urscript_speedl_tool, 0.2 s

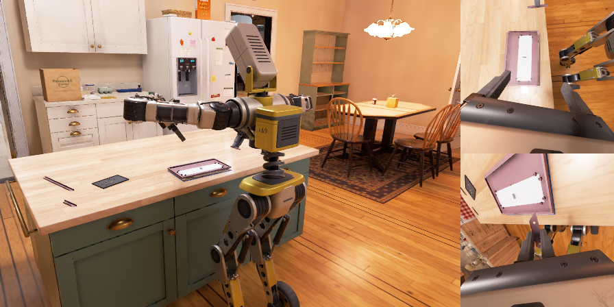R 40 484 1691, -46 79 -40, 66 61 45, 14. L -239 368 1482, 46 80 38, 42 18 -89, 103. Base. Camera 620, 1 30 95, 100 -2 0

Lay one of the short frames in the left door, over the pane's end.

speedl(in_tool([0.043, -0.183, 0.036, 0.96, -0.03, -0.08]), a=5) # right
rq_move(255) # right
speedl(in_tool([0.089, -0.062, 0.135, 0.24, 0.95, -0.32]), a=5) # left
rq_move(16) # left
set_base([0.000, 0.000, 0.00])
